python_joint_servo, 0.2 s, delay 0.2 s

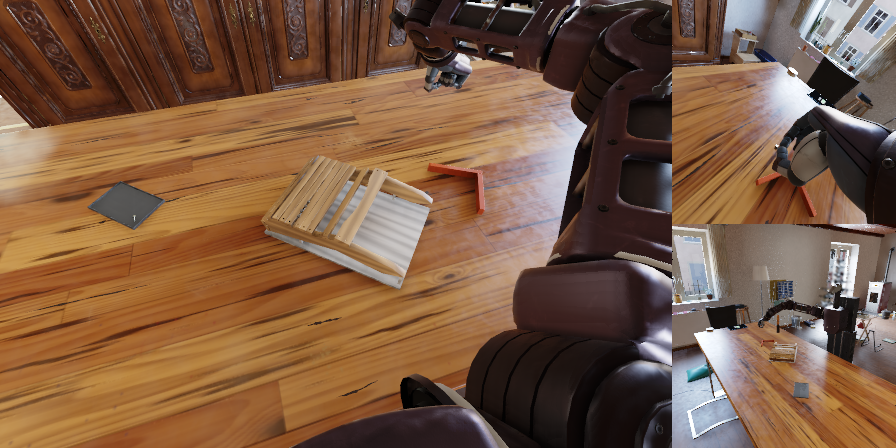R joints 115 55 -122 76 63 -82 109, 573 -460 215, 21 -4 -98, 12 -99 7, 0, tips 15 34 90, 16 45 92, 5 37 57, -8 34 51, -18 34 46. Torso joints 584. Base. Head -24 53. Camera 119 -33 536, 55 -24 -80, -41 -91 0
arm.servo_j([2.010, 0.967, -2.127, 1.333, 1.107, -1.425, 1.901])
arm.gripper.move(0.000)
arm.move_thumb(0.015, 0.034, 0.090)
arm.move_index(0.016, 0.045, 0.092)
arm.move_middle(0.005, 0.037, 0.057)
arm.move_ring(-0.008, 0.034, 0.051)
arm.move_little(-0.018, 0.034, 0.046)
torso.move(0.584)
base.move(0.000, 0.000, 0.000)
head.move(-0.419, 0.926)

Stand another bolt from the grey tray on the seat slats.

arm.servo_j([1.932, 0.989, -2.043, 1.342, 1.054, -1.436, 1.907])
arm.move_thumb(0.016, 0.037, 0.088)
arm.move_index(0.016, 0.043, 0.091)
arm.move_ring(-0.009, 0.034, 0.051)
arm.move_little(-0.017, 0.034, 0.045)
torso.move(0.536)
